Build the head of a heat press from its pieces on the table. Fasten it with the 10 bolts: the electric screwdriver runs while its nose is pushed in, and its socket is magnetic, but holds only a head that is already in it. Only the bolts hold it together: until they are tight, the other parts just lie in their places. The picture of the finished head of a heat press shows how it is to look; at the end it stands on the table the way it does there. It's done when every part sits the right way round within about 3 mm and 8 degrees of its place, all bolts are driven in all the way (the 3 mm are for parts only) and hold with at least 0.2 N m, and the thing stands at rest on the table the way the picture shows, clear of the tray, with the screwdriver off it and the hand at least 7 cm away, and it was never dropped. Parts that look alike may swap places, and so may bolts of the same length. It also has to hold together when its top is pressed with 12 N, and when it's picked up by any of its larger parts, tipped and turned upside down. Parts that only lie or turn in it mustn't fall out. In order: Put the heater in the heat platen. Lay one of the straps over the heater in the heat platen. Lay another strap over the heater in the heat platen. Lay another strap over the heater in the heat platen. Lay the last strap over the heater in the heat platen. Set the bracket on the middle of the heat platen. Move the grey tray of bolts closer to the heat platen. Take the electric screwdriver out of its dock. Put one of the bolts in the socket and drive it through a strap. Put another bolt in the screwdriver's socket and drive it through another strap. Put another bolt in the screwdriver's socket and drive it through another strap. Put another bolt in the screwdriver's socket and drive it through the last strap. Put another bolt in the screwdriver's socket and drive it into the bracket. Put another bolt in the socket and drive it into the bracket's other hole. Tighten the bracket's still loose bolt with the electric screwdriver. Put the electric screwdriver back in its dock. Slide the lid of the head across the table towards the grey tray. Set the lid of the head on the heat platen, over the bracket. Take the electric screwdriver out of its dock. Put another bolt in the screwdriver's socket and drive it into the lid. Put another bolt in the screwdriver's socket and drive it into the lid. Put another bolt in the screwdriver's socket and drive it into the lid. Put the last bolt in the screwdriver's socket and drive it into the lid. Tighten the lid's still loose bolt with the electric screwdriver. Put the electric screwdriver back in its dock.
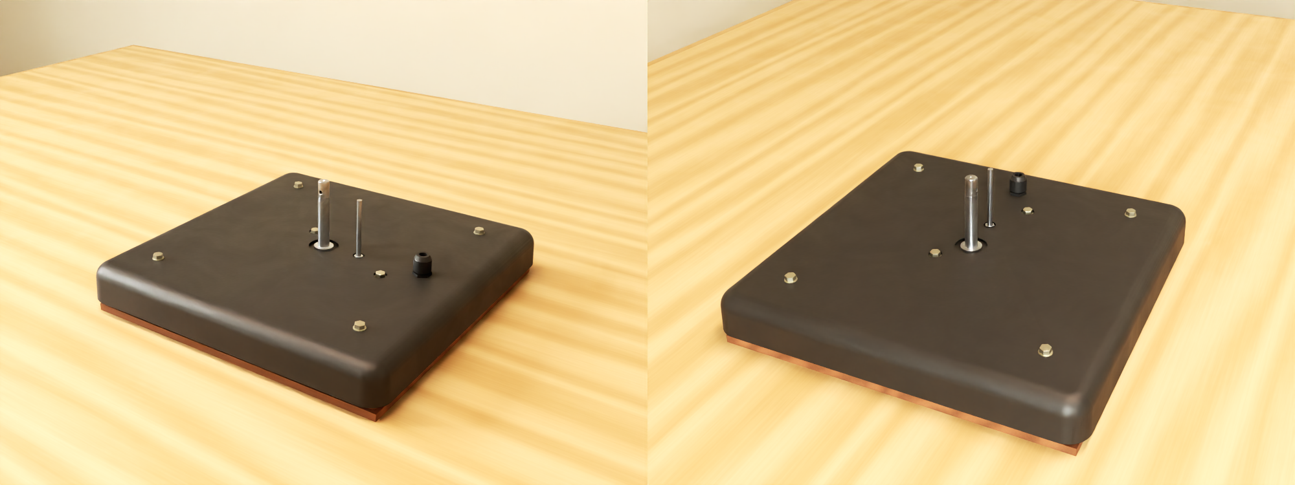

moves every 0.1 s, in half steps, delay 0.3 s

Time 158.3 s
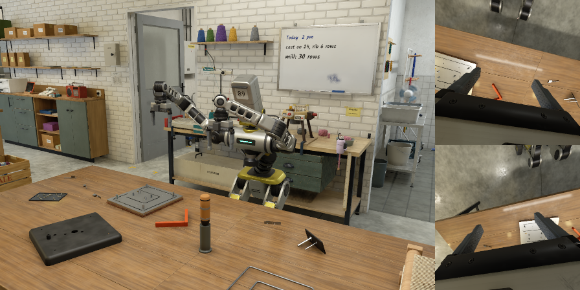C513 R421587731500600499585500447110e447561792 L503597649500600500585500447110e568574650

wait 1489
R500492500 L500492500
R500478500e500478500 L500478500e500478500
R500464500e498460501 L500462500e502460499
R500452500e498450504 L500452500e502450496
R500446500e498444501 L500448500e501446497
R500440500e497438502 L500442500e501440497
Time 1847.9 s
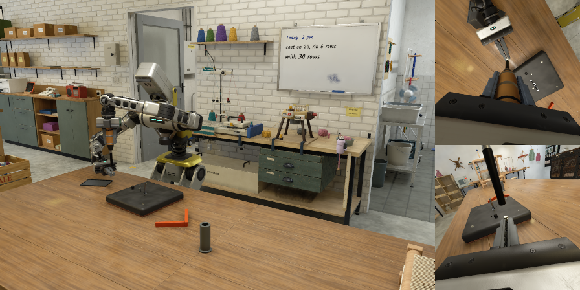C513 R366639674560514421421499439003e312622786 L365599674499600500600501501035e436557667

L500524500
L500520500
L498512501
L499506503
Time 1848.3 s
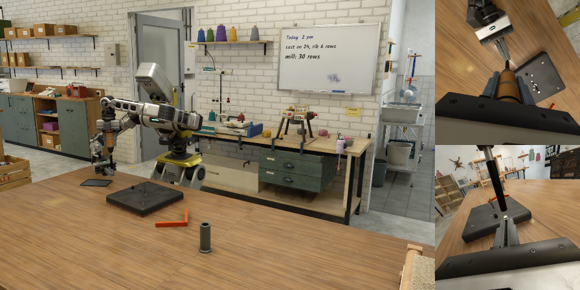C513 R366639674560514421421499439003e312622786 L365602674499600500600501501035e436558667

L501504502
L501506502
L500506500
L501508502
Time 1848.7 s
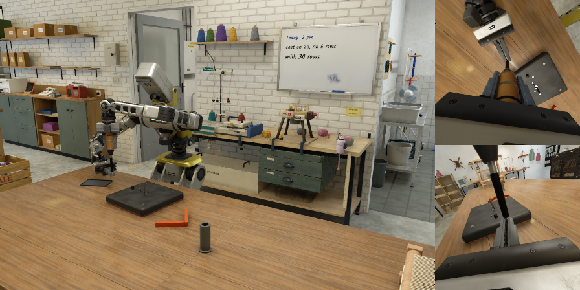C513 R366639674560514421421499439003e312622786 L365605675499600500600501501035e436560666

R500494500 L501510502
L501510502
hold
L500504500
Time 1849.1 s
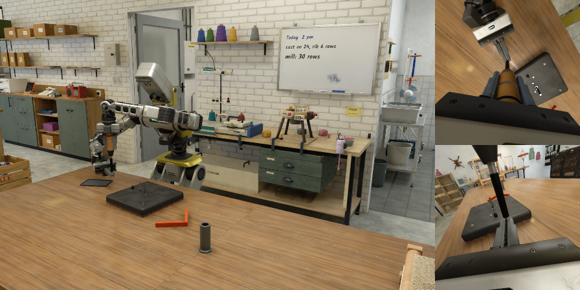C513 R365640674560515421421499439003e312621785 L365606675499600500600501501035e436561666

hold
hold
hold
hold
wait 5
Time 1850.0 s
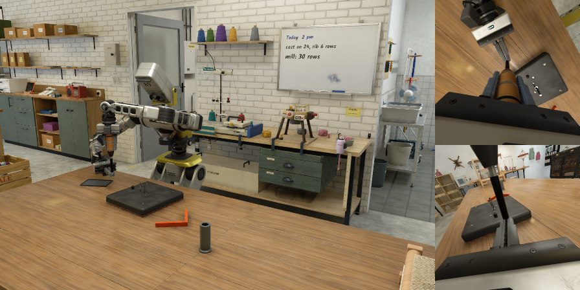C513 R365639674560515421421499439003e312621785 L365607675500600500600500501035e436561666

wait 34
R500496500499500498514
R500496500499500498511 L500502500
L502498499
R501504502 L502492499
L500490500
hold
L498490501
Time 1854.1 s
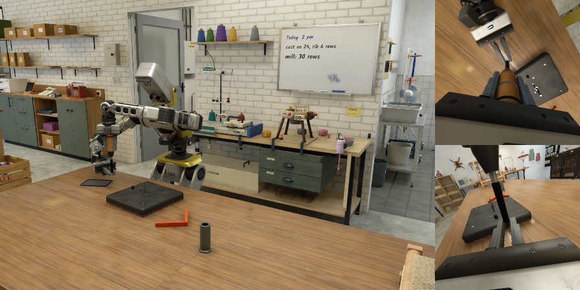C513 R365639674560514421421500439014e312621785 L365607675500600500600500501035e436561665

R500502500 L498476501e498482505
R497500503 L502468495
R488498517 L514478469
R479498532499498503500 L528498441
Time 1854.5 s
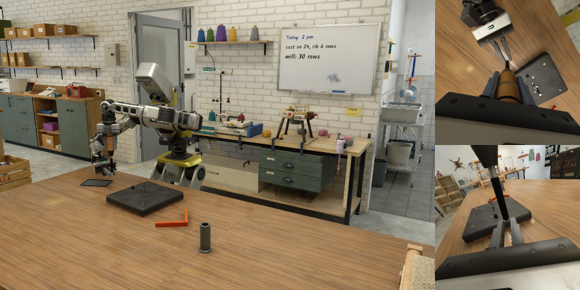C513 R366639674560514421421500439014e312622786 L365606675500600500600500502035e436561666

R473494541498490510500 L533514425
R472490544497484517500 L533524419
R477492535497478521500 L531526415
R486496526498476525500 L530526418
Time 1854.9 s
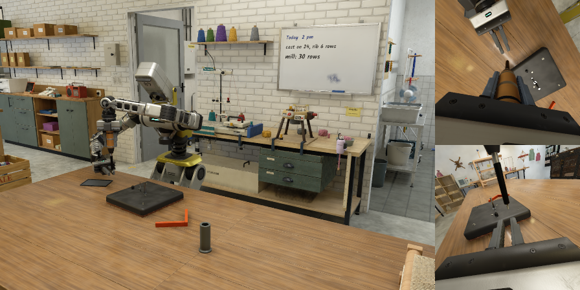C513 R363639677560514421421499439014e311621790 L368602668499600500600501502035e439559665

R489498523498476525500 L530526422e518512492
R489498523498474523500 L526526433
R487496524496474524500 L515528460
R487496524497474526500 L506532489
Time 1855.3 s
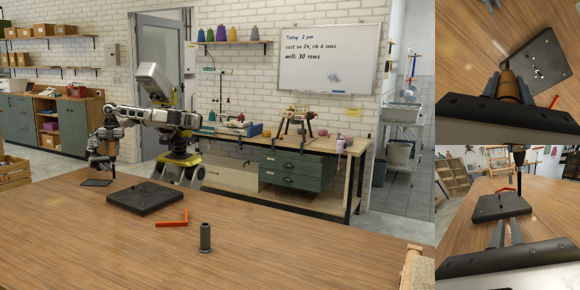C513 R358637685568521430430488429014e308615794 L374607652499600500600501501035e446564661

R488498526498476525500 L500518500
R486498526498476525500
R486498526496474524500
R485498525496474524500
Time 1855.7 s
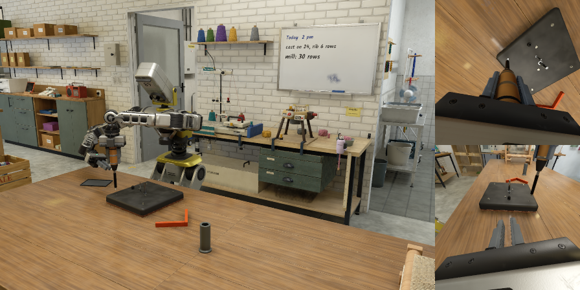C513 R355637691575535445452473417014e305610793 L379615640499600500600501501035e448567660

R484498523497476526500
R485498525498476525500
R485498525498474525500
R482498524496474524500
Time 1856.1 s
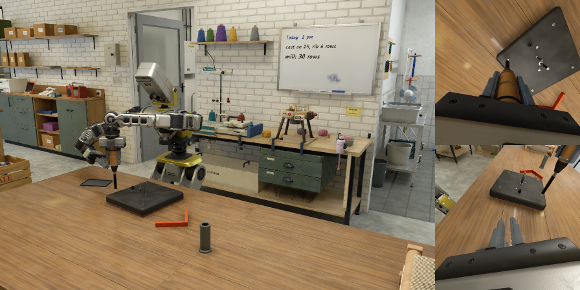C513 R352636696577547456471464411014e304606791 L379616640499600500600501501035e448567660

R482498524496476524500
R483498525498476525500
R483498525498474525500
R482498524498474525500
